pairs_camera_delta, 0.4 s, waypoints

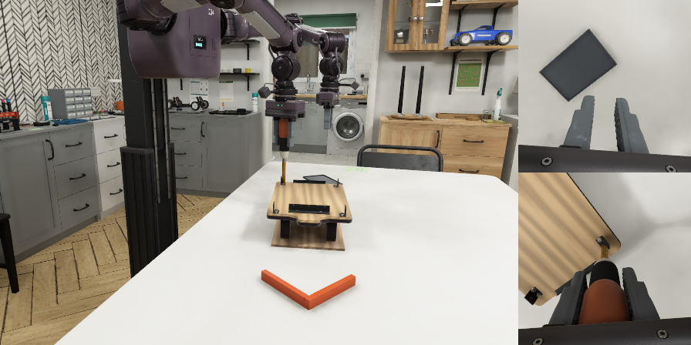R 73 -90 1092, -1 97 24, -76 -16 63, 34. L 249 -170 1349, -1 97 25, -40 22 -89, 20. Base. Camera 395, 1 -97 -25

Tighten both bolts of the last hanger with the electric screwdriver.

R: position x=+0 y=-1 z=+1 rotation rx=-0.2 ry=+46.7 rz=+11.8 grip=-34 | L: position x=-1 y=+1 z=+1 rotation rx=+0.1 ry=+0.0 rz=+0.0 | base forward=+0 left=-1 turn_left=+0.0
